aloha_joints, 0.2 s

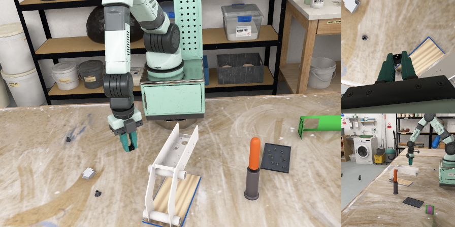R joints 20 35 8 118 -10 28 -39, 410 -130 930, 0 0 -100, -55 83 0, 19. Camera 1247 88 1579, -84 -8 -54, -4 100 -8
[0.357, 0.603, 0.143, 2.054, -0.169, 0.496, -0.673, 0.20]

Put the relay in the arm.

[0.284, 0.582, 0.196, 2.000, -0.196, 0.578, -0.704, 0.00]
